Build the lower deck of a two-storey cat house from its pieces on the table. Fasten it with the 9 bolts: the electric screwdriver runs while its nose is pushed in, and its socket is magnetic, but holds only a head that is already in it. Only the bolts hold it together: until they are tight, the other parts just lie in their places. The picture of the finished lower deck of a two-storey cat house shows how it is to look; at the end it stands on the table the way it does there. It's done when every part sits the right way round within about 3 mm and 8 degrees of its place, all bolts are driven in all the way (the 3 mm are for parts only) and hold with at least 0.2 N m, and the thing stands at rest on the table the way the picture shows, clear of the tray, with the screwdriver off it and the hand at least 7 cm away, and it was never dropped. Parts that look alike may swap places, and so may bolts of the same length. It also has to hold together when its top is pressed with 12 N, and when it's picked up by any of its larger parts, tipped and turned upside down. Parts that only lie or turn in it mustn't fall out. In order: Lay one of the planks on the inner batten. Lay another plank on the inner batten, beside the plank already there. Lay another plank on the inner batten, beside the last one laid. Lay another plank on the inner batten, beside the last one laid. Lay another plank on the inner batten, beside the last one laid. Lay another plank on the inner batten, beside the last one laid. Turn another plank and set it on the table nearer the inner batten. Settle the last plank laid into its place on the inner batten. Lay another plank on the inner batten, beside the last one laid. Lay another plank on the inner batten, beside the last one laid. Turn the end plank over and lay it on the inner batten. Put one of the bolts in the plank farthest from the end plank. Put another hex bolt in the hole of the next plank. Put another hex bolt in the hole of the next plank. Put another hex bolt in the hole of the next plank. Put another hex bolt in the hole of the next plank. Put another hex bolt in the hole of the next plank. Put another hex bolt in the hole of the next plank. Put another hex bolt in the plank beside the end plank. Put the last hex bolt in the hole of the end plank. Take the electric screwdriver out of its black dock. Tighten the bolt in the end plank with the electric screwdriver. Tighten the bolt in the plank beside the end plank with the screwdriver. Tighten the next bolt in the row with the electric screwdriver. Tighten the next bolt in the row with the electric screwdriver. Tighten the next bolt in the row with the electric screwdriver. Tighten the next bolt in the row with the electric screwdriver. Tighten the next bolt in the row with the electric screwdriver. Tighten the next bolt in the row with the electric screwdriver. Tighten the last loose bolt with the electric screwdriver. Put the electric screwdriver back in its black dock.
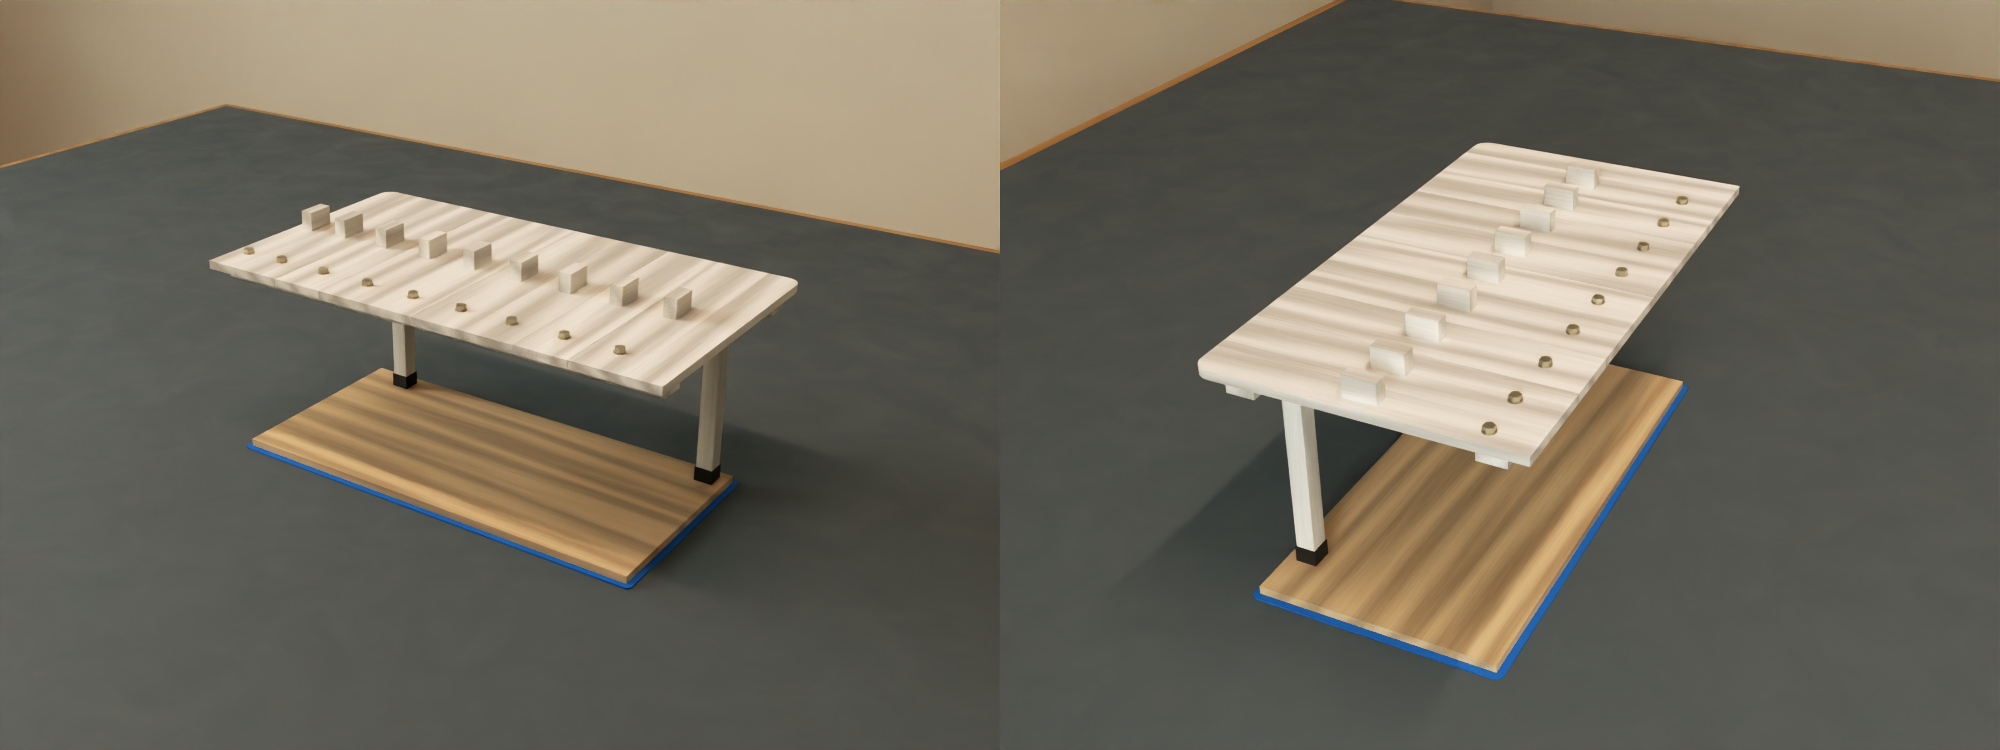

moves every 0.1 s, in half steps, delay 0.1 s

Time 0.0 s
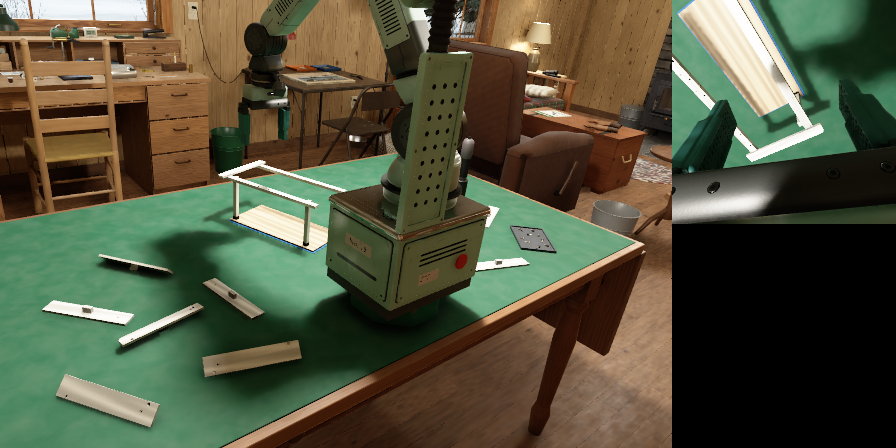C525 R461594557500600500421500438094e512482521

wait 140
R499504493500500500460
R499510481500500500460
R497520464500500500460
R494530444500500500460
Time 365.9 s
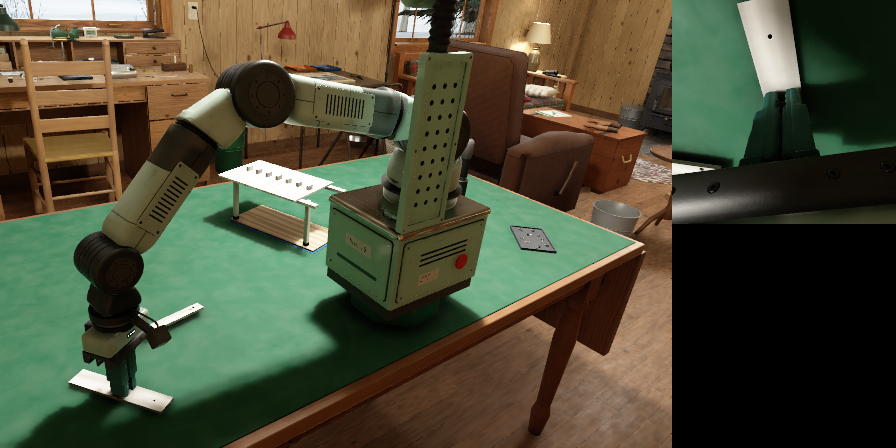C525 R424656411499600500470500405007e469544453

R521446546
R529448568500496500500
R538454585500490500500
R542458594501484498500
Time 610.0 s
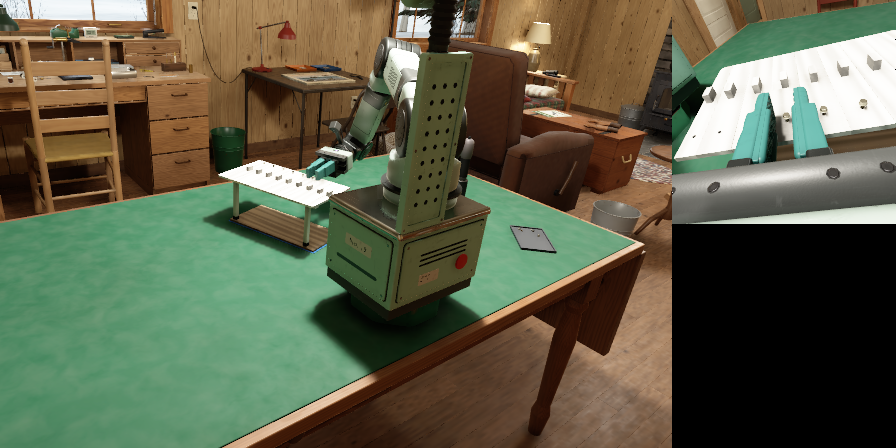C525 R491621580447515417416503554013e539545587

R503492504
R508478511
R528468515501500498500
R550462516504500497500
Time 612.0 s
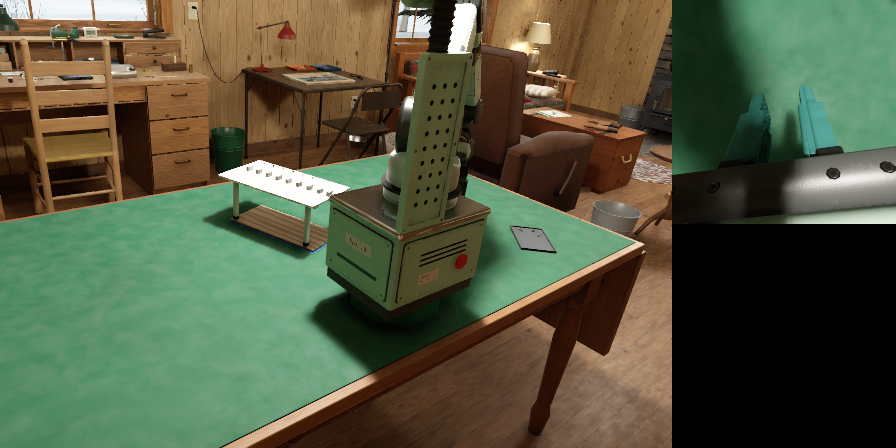C525 R579625584470583452411493544028e571512569

R614514501530494482500
R616516500530494482500
R611518502529494484500
R610520503530494482500
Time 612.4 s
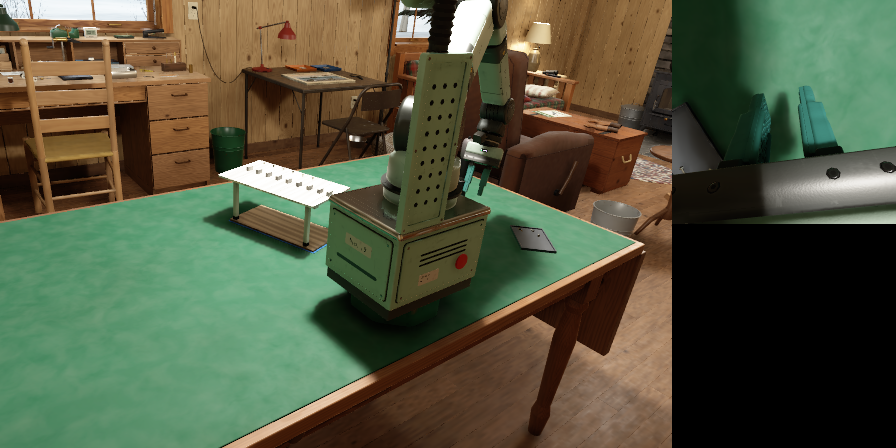C525 R604628584482594471408495539028e580509563

R613522503528494481500
R609526501526494482500
R607530500520496488500
R607534500513498493500
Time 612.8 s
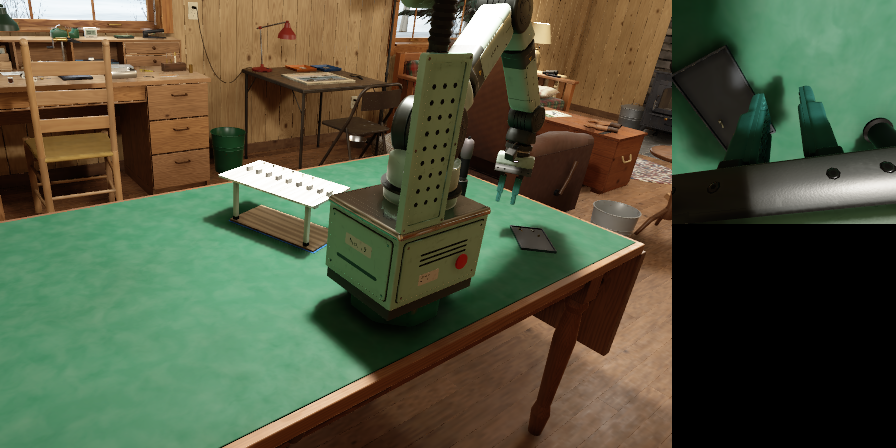C525 R627633584495599491406498534028e592510558

R601542499506498497500
R588548498
R567550498501500498500
R539546499
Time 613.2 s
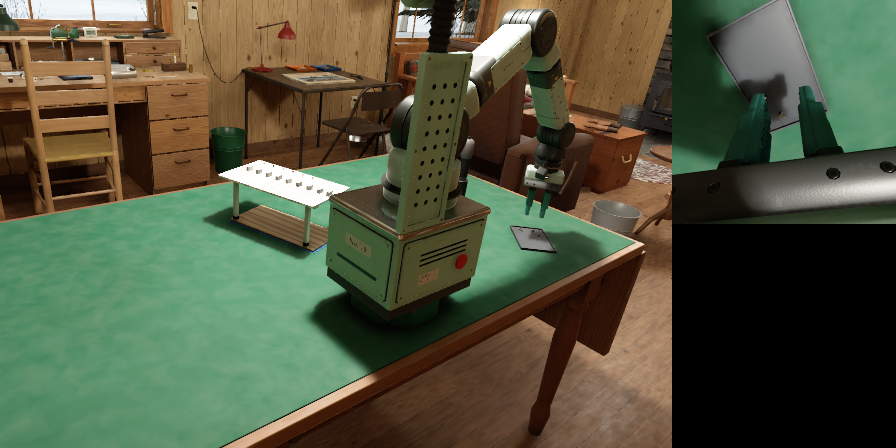C525 R647640584498600497405499532028e606522555

R516536500
R504526500
R499514502
hold
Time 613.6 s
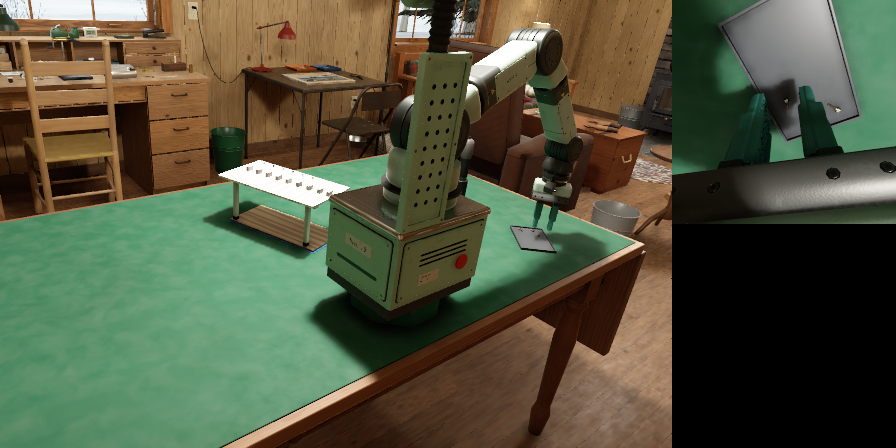C525 R655650584498600497405499532028e610530556

hold
hold
R500500500
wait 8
R500500500500500500485
R502506501
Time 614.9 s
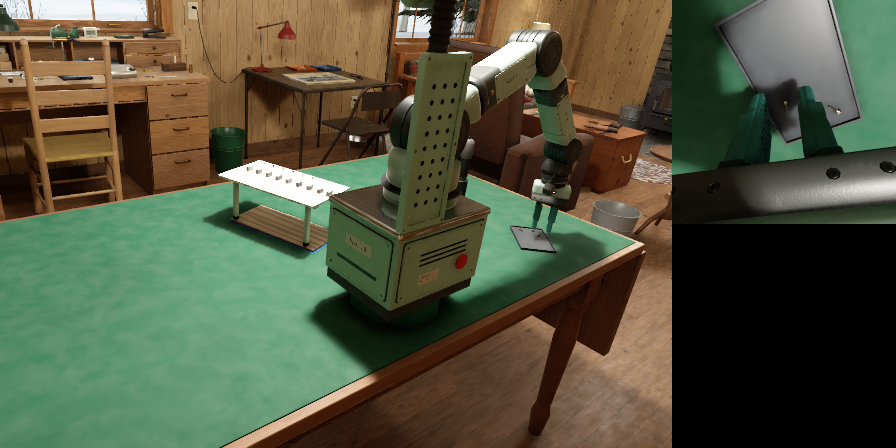C525 R654650584499600497405500533028e610531556

R502518501
R502526501500502500500
R500530500
R500526500
